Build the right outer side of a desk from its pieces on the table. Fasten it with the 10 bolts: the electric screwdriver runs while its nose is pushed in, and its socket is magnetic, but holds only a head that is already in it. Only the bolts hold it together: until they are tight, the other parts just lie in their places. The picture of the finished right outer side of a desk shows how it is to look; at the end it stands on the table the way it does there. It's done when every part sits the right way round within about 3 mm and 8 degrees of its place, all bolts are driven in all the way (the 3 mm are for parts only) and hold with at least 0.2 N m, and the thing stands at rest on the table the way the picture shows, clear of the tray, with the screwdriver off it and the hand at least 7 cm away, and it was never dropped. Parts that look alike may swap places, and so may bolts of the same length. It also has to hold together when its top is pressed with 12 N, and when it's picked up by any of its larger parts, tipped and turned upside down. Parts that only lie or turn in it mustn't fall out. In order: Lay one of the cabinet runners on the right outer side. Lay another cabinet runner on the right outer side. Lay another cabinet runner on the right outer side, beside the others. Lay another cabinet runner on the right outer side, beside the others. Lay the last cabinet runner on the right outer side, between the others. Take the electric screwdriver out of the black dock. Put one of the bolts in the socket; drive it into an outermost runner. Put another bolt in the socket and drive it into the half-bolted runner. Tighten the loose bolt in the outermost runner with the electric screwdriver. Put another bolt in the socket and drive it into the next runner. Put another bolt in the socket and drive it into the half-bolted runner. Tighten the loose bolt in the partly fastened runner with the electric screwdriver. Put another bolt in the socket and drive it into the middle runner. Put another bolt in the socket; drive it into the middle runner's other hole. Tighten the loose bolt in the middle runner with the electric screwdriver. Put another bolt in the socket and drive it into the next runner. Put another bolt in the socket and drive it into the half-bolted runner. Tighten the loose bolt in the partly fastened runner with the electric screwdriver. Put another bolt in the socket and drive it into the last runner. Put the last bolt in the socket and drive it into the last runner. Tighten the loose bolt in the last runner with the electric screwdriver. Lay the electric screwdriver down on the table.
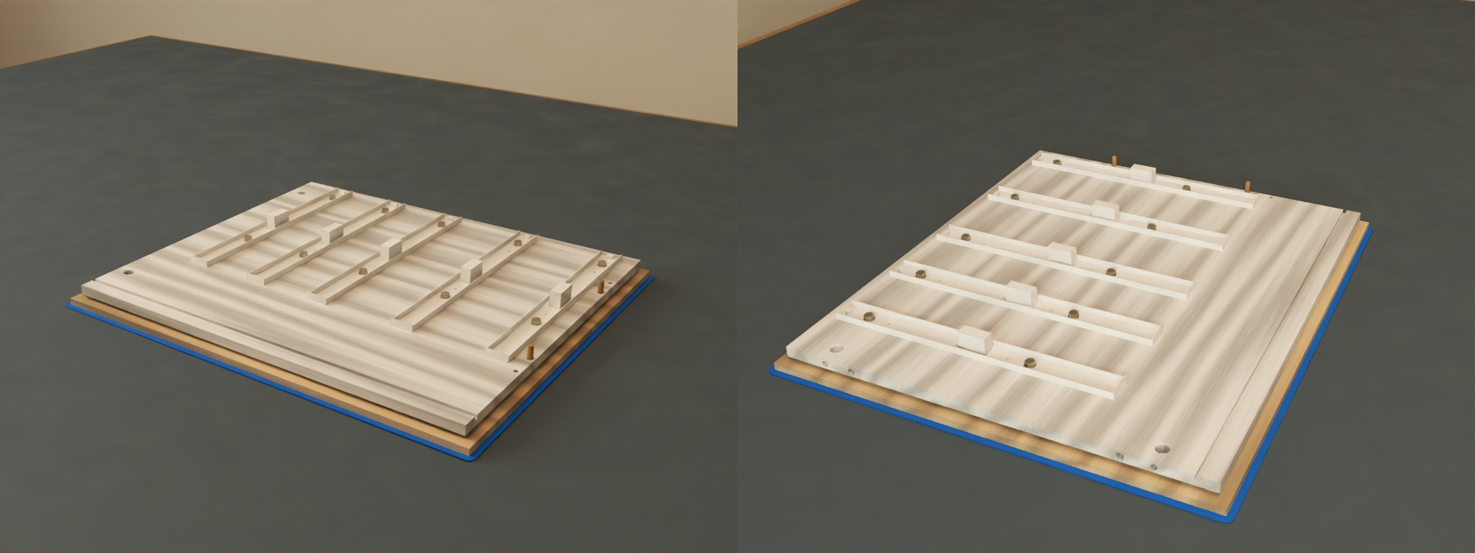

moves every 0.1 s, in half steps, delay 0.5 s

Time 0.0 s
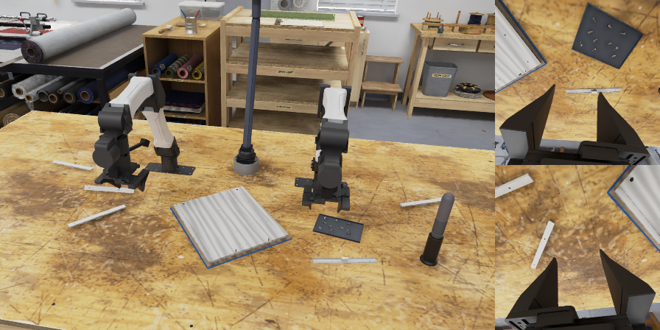C529 R415673510500600500599500483075 L562672486500600501599500483075

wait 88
R497502500500498500497 L500500500500502500500
R492506499500492500500 L502504496500508500500
R482512498500484500492 L505508489500516500493
R467520494499470498500 L510514483501530502500
R450530491499458498489 L516518477501542502492
R433540488499442498500 L520522469501556502500
R423548488499432498490 L524524464501566502491
R419552488499428498500 L527528459501574502500
R423550488497434500494 L528530456501576502491
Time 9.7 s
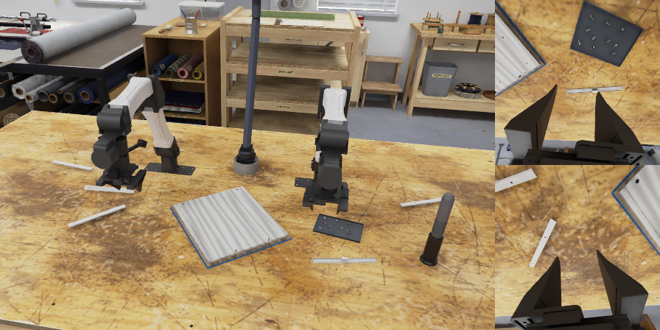C529 R413674510500600500599500490065 L563673484500600501597500477068

R436546489497444500500 L527532454501578504500
R452540490497456500500 L526532457501578504493
R469530495499470498500 L526534460501574504500
R482520495500482500500 L524534461502568503496
R492512499 L520532469502556503500
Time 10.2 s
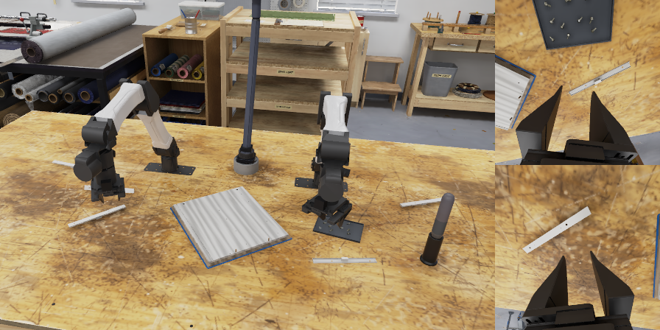C529 R397684508502600499592499538038 L568679477500600502574502433043

R497506500500498500503 L514528475500544503500
L510520483500528503500
R500502500500500500495 L506516491501516502500
L502510496
L500504497500504500503
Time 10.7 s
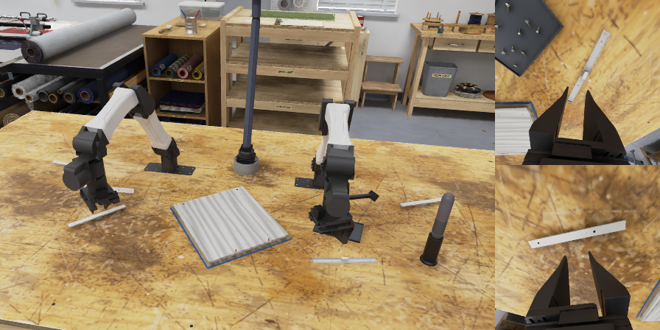C529 R388691506502600498578500562038 L574686467499600504524504403031

hold
L500502500500500500496
L500502500
hold
hold
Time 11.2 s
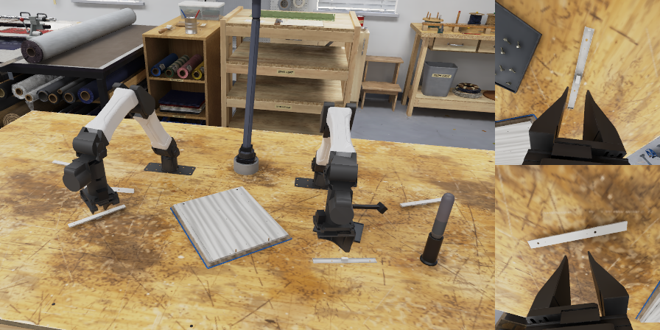C529 R388691506502600498578500562036 L576690465499600505507505400031

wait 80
R500508500 L502506499
R500516500 L502516499
R500526500 L502528499
R499534498 L503538500
R498540501502502499500 L503542500
R498538504 L500540500
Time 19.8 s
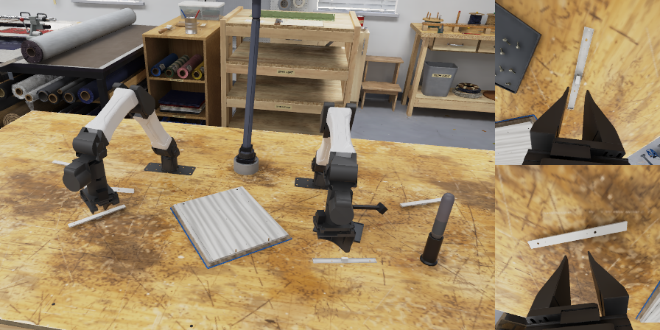C529 R388692506502600498578500562036 L576690465499600505506505400030

R496526508 L500530500
R491512511 L503518500501500502477
R489502515 L502510499
R488494518
R488492518500498500500
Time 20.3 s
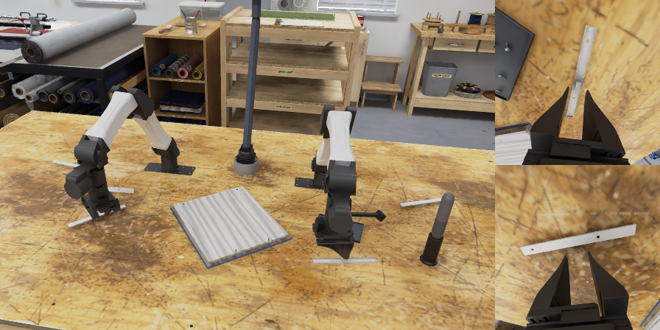C529 R387698506502600499578499562036 L576697465499600504506505400030

R487492516
R484494516 L500502500500500500497
R484498519
R485498520498500501500
R487498519
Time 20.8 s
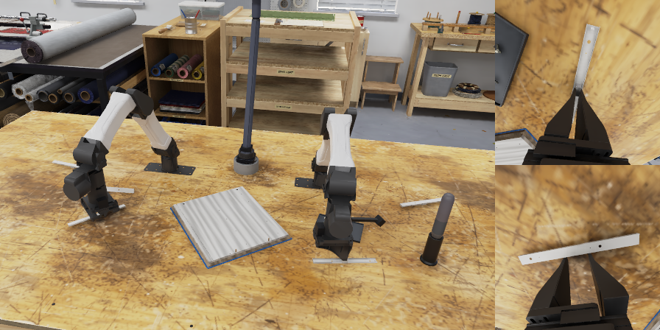C529 R385700509502600499579499562036 L577700464498600505506505400007

R490490514500500500500
R494480509
R496476505
R498478501
R498486501
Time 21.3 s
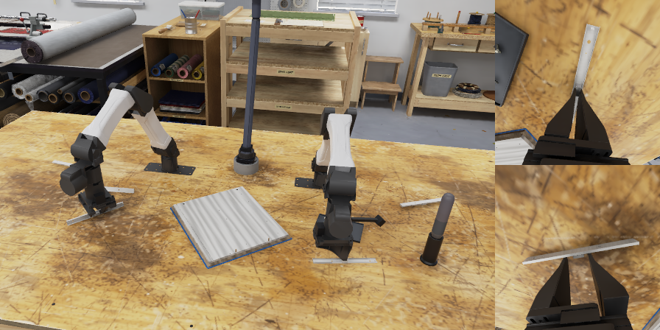C529 R382699513502600499578499562036 L577700464498600505506505400007

hold
hold
hold
R500498500
hold
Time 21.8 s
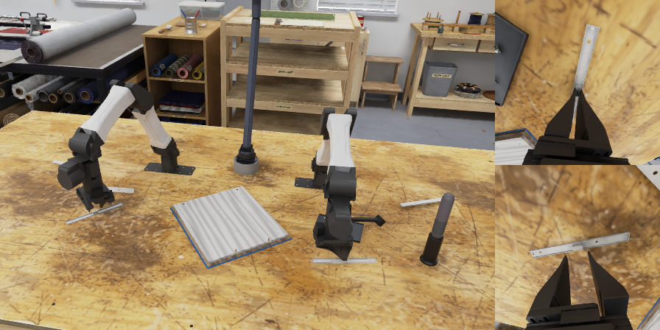C529 R381695515502600499578499562036 L577700464498600505506505400007

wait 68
R500498500500502500500
R500498500500508500500
R498498501500516500503
R500500503502528499500
R500498503502540499493
R500496503502554499500
R500496503500564500500
R498496504502572499500
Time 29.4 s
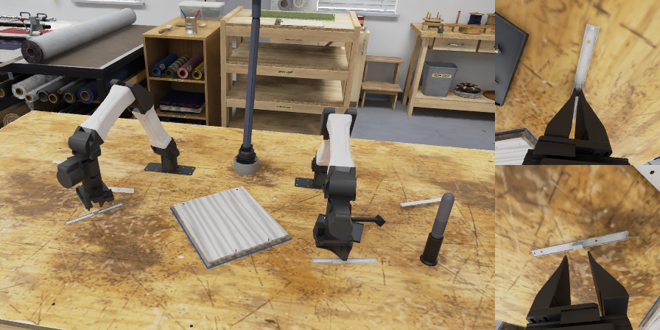C529 R381695515502600499580499560037 L577700464498600505506505400007

R499494506502576499496
R499494506502578499500
R500492503502578499500
R500494503502578499500
R500494503502578499496
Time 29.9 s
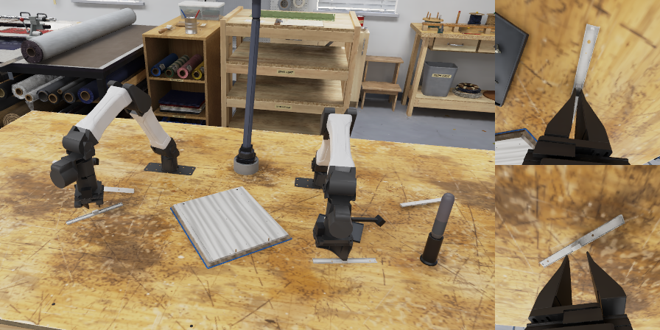C529 R380694516502600499597499525032 L577700464498600505506505400007

R500498503502574499500
R498500501502568499500
R498502501500556500500
R500504503500544500500
R500504503500530500500
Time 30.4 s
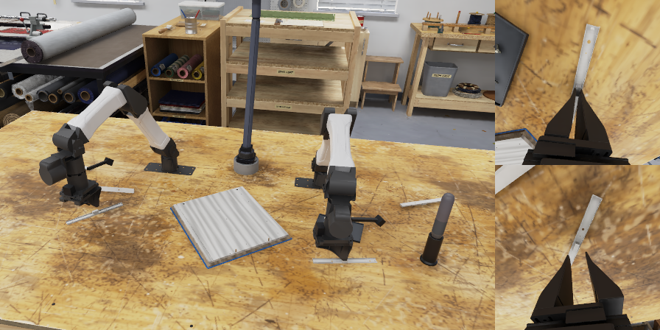C529 R380692517502600499593498463024 L577700464498600505506505400007

R500506500500518500503
hold
R500500500500504500496
hold
hold
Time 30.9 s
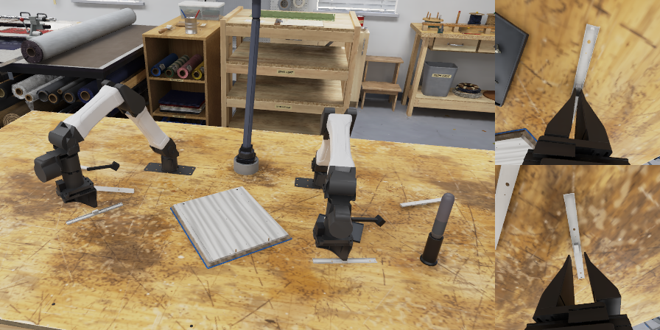C529 R380693517502600498566498425024 L577700464498600505506505400007

R497500500500500500506
hold
hold
R500500500
hold
hold
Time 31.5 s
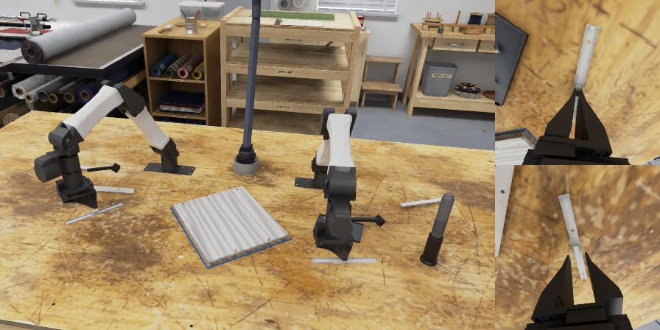C529 R380693517502600499562498421027 L577700464498600505506505400007

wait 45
R501502502
R501510502
R500520503
R500530503
R500532503
R500528503
R500518500
R500510500
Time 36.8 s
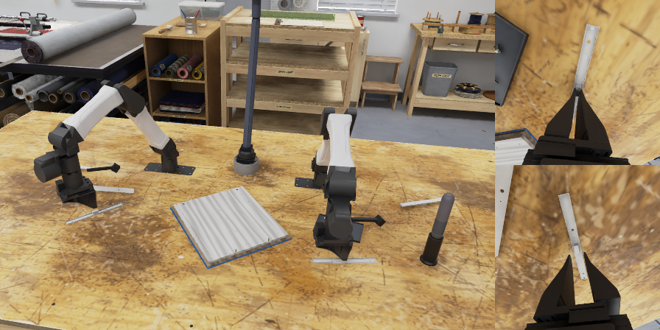C529 R380694517502600499562498421023 L577700464498600505506505400007

hold
R500502500
R500502500500500500484
hold
hold
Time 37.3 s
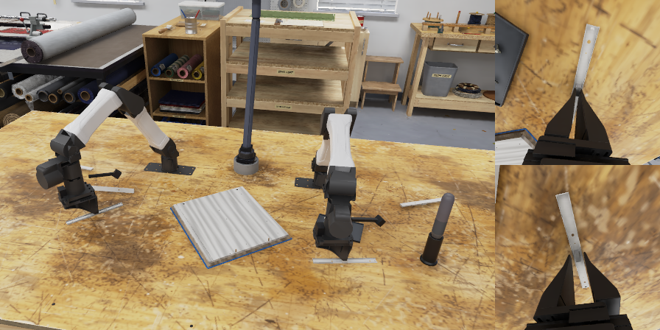C529 R380700517502600499562498421023 L577700464498600505506505400007

R498502501500500500497
hold
hold
hold
hold
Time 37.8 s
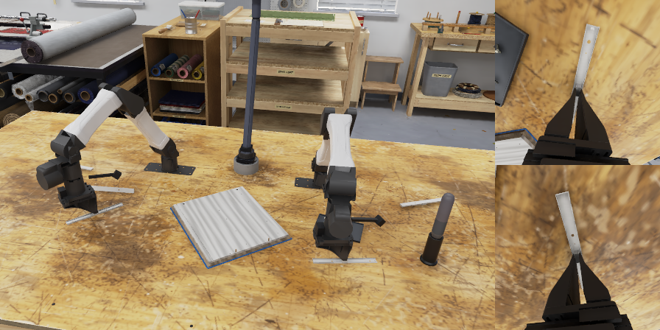C529 R380700517502600498561498421007 L577700464498600505506505400007

hold
hold
hold
hold
hold
hold
hold
R500502500
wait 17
R500496500
R500488500
R502478499500498500500
R505470497500494500500
R514466492500486500500
R529464485500476500500
R547466477498462501500
R561472469498450501500
R577482463500438500500
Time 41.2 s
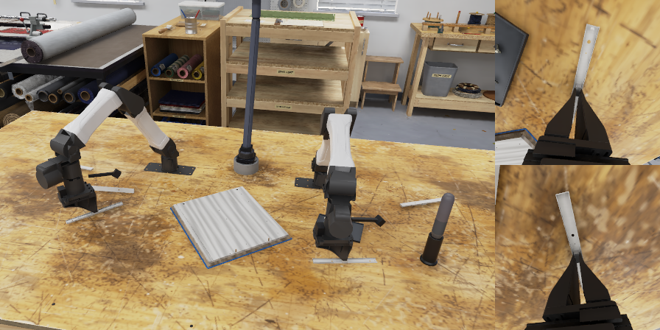C529 R380698517502600498562497421006 L577700464498600505506505400007

R587490461500430500500
R594494464501424502500
R596496467500424503500
R600496472498422501500
R602496478500422500500
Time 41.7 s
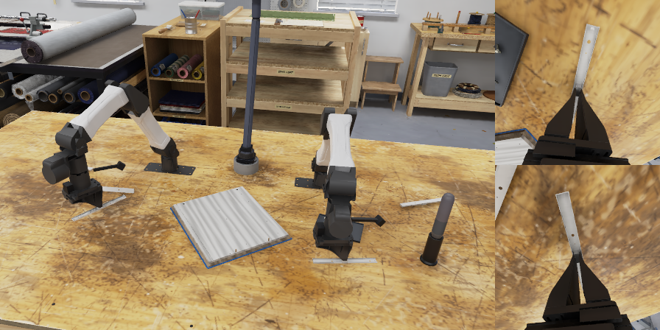C529 R388691513502600498578497438006 L577700464498600505506505400007

R605496483501422502500
R607496486500422503500
R606496494500424503500
R604498503500424500500
R606498509500422500500
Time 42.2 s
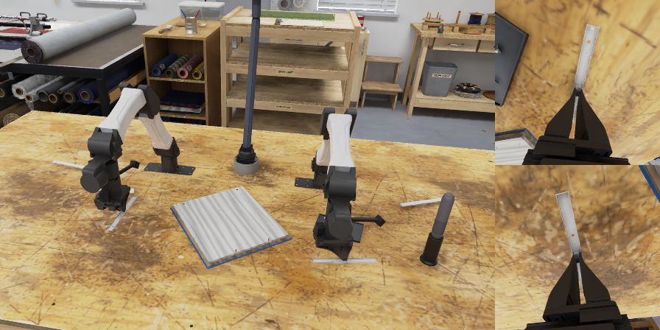C529 R410689504502600498600497492006 L577700464498600505506505400007

R606498512498422501500
R605496517498422501500
R605494524498422501500
R602494531500422503500
R598496536498422501500
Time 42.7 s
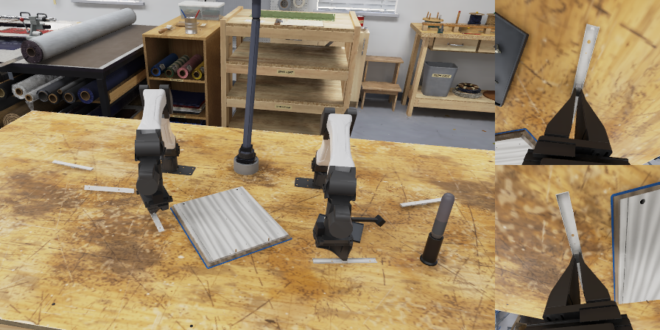C529 R435689502502600499585498552006 L577700464498600505506505400007

R597496542498422501500
R595496546498424501500
R590498549498426501500
R583500552498430501500
R570506548498438501500
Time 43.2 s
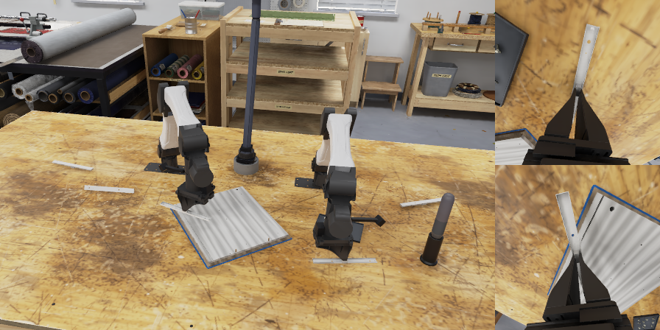C529 R459688506502600500538499593006 L577700464498600505506505400007

R559514539498448501500
R542520529500462500500
R529522521500476500500
R515522511501488502500
R505520504
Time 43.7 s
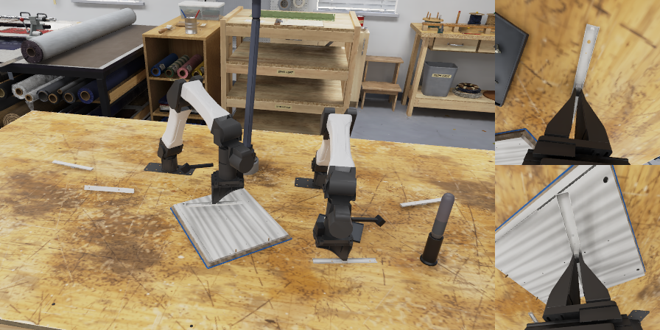C529 R481688517502600500478500598006 L577700464498600505506505400007

R500512500498498501500
hold
hold
hold
hold
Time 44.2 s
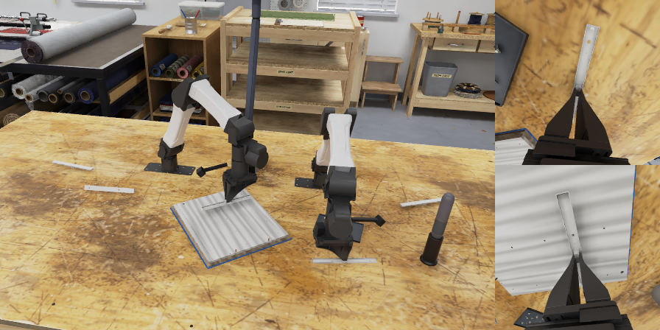C529 R491692523502600501452500588006 L577700464498600505506505400007

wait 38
R504502499500498497500
R510508500502498496500
R511510502
R504510499
R502508499
R500508500
R500506500
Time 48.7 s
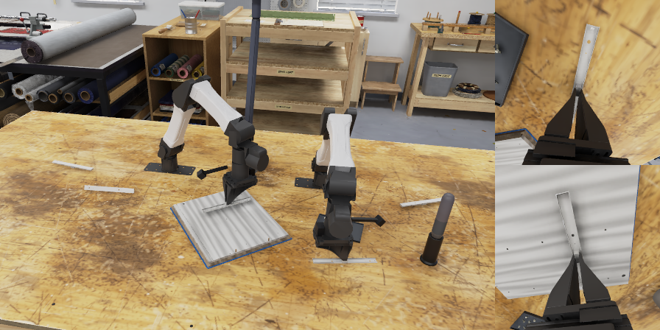C529 R491694524502600501451500587006 L577700464498600505506505400007

hold
hold
hold
hold
hold
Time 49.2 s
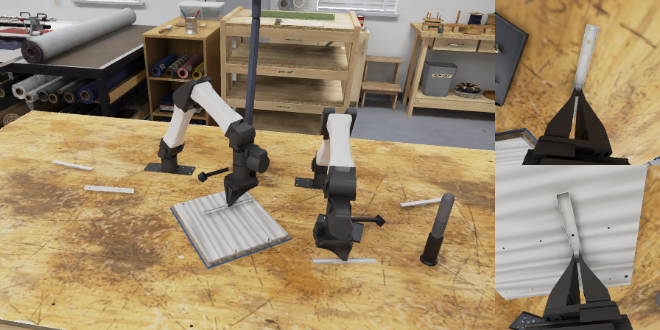C529 R492696524503600501450500587006 L577700464498600505506505400007

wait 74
R500500500500500500515
R500498500
hold
hold
hold
R500496500 L501498502
R500488500 L500490503
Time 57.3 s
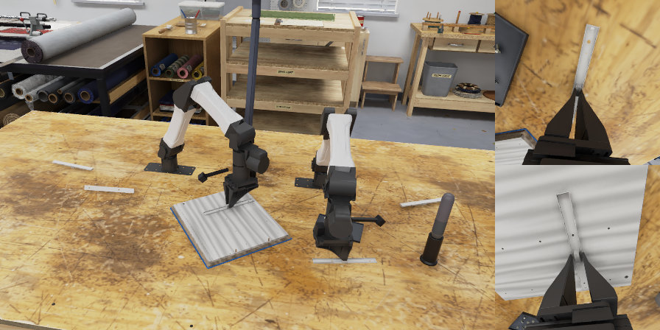C529 R492696524503600501450500587021 L577700464498600505506505400007

R496480498500504500500 L497478502
R488474494500508500500 L493468500500498500500
R476470487500518500500 L480464502500496500500
R462470480500528500504 L462464505500494500500
R446476472500542500500 L441468510502490499500
R430486466500554500500 L422474513502486499500
R416494464501564502500 L403484519500484497500
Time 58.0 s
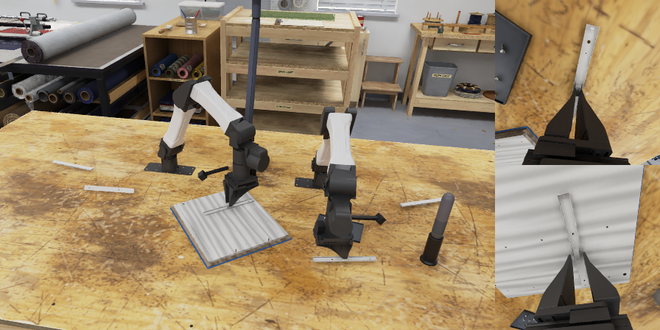C529 R492693524503600501452500588021 L576698465498600505506505400007

R406500463501572502500 L394490523500482497500
R398502466500576500500 L387492530500480497500
R394502474500578500500 L386492536500480497500
R394502481502578499503 L389494543500478497500
R398502486503578500500 L393494550499478496500
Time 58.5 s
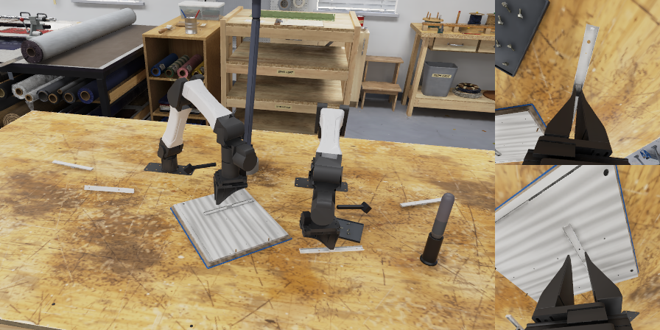C529 R480688517503600500480500598025 L564691466498600505513505401007

R401502491503578500497 L396494558501478494500
R402500495500576500500 L399494565501480494500
R403502504500576500500 L404496569499480496500
R405504510500576500500 L412496569498482497500
R404504516502578499500 L424504563500484497500
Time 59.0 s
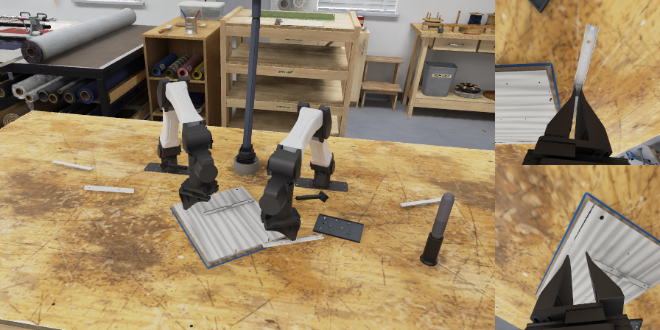C529 R456689511503600499541499591028 L538689474499600505529505405007

R403502519502578499500 L437512554500486497500
R405500525502578499504 L455518541499488498500
R409500530500576500500 L471520528499492498500
R410500536500576500500 L486522515
R413500539502578499500 L495518506
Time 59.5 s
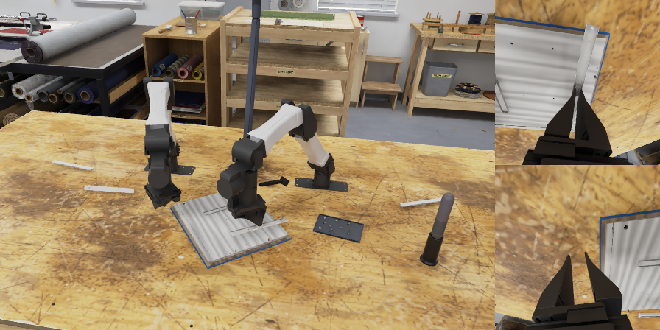C529 R434690511502600499586499551025 L515688489501600505544504410007

R419500544502578499500
R421498548500578500500 L500506500
R425500553500576500500
R429504555500576500500
R434504559502576499500
